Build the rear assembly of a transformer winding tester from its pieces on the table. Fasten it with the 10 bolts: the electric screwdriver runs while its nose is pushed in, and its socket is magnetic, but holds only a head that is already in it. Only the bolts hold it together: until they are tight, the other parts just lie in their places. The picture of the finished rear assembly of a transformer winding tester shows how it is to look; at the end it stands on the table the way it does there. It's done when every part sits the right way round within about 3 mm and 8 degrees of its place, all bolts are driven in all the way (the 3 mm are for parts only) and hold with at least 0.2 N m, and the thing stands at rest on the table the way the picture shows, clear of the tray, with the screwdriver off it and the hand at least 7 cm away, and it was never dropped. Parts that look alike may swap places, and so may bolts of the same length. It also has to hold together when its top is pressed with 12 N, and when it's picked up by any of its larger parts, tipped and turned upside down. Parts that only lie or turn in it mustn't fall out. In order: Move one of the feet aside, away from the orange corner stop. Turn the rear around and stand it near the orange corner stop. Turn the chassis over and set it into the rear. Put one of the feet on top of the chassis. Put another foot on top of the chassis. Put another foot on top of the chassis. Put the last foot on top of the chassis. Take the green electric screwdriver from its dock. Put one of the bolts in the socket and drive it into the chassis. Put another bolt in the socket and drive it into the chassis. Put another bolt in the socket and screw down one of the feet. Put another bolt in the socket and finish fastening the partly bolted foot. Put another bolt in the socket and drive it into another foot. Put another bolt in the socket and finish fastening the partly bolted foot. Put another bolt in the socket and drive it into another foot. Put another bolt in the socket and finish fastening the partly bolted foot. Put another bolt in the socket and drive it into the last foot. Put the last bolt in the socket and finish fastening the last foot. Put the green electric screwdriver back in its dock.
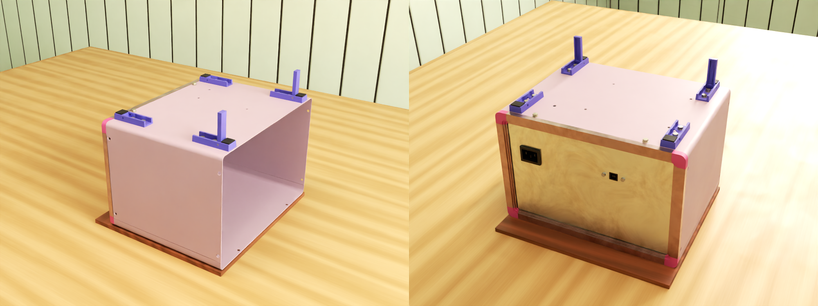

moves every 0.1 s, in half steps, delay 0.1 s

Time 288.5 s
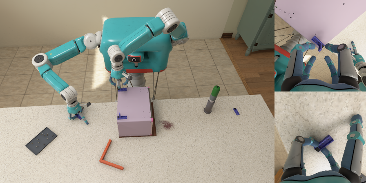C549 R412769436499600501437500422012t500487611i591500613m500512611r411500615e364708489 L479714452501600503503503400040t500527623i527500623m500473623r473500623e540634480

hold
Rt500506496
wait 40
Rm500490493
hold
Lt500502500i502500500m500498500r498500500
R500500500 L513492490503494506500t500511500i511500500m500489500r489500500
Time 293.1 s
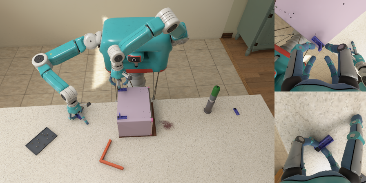C549 R412769436499600501437500422012t500487611i591500613m500512611r411500615e364708489 L479714452501600503503503400040t500527623i527500623m500473623r473500623e541634480

R500496500 L531484478505484514500t500519500i519500500m500481500r481500500
R501492499 L547478468510472524500t500525500i525500500m500475500r475500500
R501488499i494500504 L551476464515466530500t500526500i528500500m500472500r472500500
R503478500499496499500i494500504 L551476464519464531500t500528500i529500500m500472500r471500500
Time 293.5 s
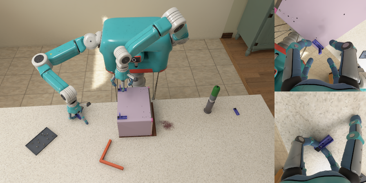C549 R412768436499600501437500422012t500487611i589500615m500512611r414500616e364707489 L485711448491599506514508401073t500544623i542500623m500458624r458500623e550632477

R501466501499488496500i494500503 L547478465521462533500t500520500i522500500m500478500r478500500
R501462501500478494500i494500503 L543480470524462533500i513500499m500487499r487500499
R503466500499468493500i494500503 L541482474528464532500t500505499
R507470499499462493500i494500503 L540484475529466530500t500502500
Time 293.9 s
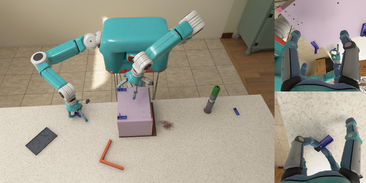C549 R412764435501600500442501418012t500487611i582500619m500512611r418500620e363704490 L493707441467593514534525409126t500571624i571500624m500429624r429500624e571634471

R511468500499460493500 L539484477531466529500t500500499
R513466502497458491500 L536484479533468529500t500499500
R516466502497458491500 L534486481536470529500
R518466502497460491500 L531488481538472527500
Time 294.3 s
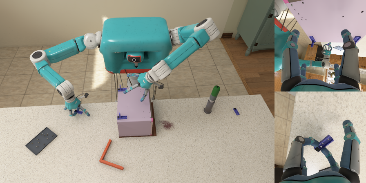C549 R414757435507600500471502404012t500487611i576500622m500512611r419500620e362702490 L502704436440577522547556432126t500573623i573500623m500427623r427500623e589641468

R524466502497460491500 L529490481539474526500
R525466503494460491500 L524492482541476528500
R528466500494460491500 L523492483543478528500
R531466501494460491500 L521492485545480526500
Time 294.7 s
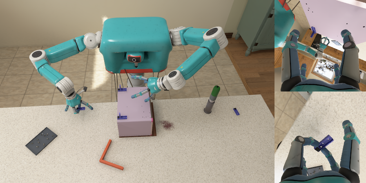C549 R419750435513599501502500400012t500487611i576500622m500512611r419500620e363700489 L508702431421555528543582462126t500573623i573500623m500427623r427500623e601652465

R534462501494460491500 L520492489545484526500
R535460502494460491500 L519494490545486526500e523546492
R537460501492460491500 L519496490546488525500
R537462501492462491500 L516498490548492526500
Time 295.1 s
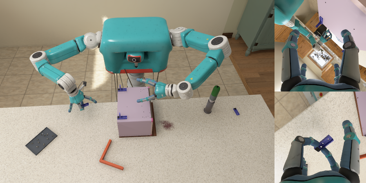C549 R427742436519598501531495405012t500487611i575500622m500512611r419500620e365700485 L512700428409528531528596497126t500573623i573500623m500427623r427500623e607662463

R537460503492462491500 L513496493548494526500
R538462502490460490500 L511498495546498525500
R541464502489460491500 L510498493546500525500
R542464501489462491500 L506498494542502520500
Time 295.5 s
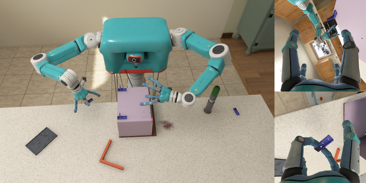C549 R435735436525597501557486419012t500487611i575500622m500512611r419500620e368700480 L515699426405499531510594532126t500573623i573500623m500427623r427500623e610673461

R544462499489462491500 L504498496536502518500
R544462502489462491500 L503498500528502515500
R548462504487462490500 L504500501521504513500
R549464502487462490500 L501500501513502507500
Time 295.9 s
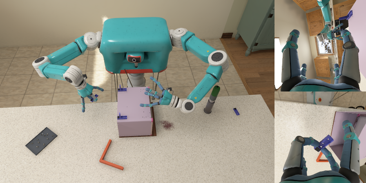C549 R445727435531595501576476440012t500487611i575500622m500512611r419500620e372701474 L516699425407477529498582557126t500573623i573500623m500427623r427500623e610682460

R550466499486462491500
R547466499486462491500 L500496503501500501500
R547468499485462490500
R547468499483464491500
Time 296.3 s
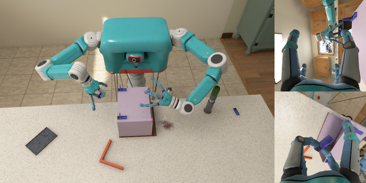C549 R455720435537593502588466467012t500487611i575500622m500512611r419500620e379701467 L517699425408472529495579562126t500573623i573500623m500427623r427500623e610684459

R547468502483464491500
R548468504483464491500
R548470504482464490500
R548472504482464490500
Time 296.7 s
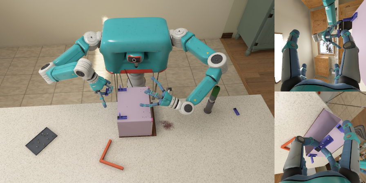C549 R466714435543590502590457497012t500487611i575500622m500512611r419500620e386701461 L517699425408472529495578562126t500573623i573500623m500427623r427500623e610684459

R548474504482464490500
R548474501480464491500
R548472501480466491500
R548474501480466491500
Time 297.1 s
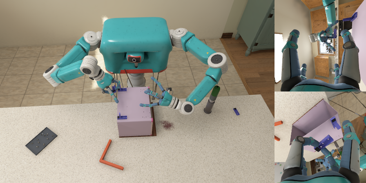C549 R476709435549587502584453527012t500487611i575500622m500512611r419500620e393701456 L517699425408472529495578562126t500573623i573500623m500427623r427500623e610684459

R547476499479466490500
R544478499479466490500
R542478504479466490500
R542480504478466491500
